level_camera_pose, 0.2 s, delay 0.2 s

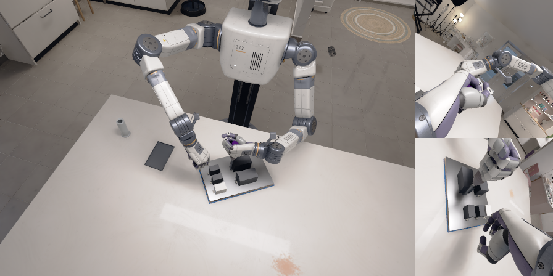R -28 894 476, -23 97 -5, 88 19 -44, 4, tips 17 33 106, 18 61 108, 6 43 74, -10 40 66, -21 39 60. L 82 799 559, -68 3 73, 73 10 68, 0, tips 36 -65 102, 20 -37 69, 5 -35 69, -9 -30 67, -21 -28 66. Base. Camera 1784, 2 83 56, 100 -2 0
R493724369477597495588519456004t500500500i500500500m500500500r500500500l500500500 L520700390432503573573510568000t500500500i500500500m500500500r500500500l500500500 B500500500

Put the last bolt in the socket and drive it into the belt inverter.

Rt500500501i500500501m499500500r500501500l500500501 L520700389432503573573510568000t498497498i502493488m499492488r499488484l499488481
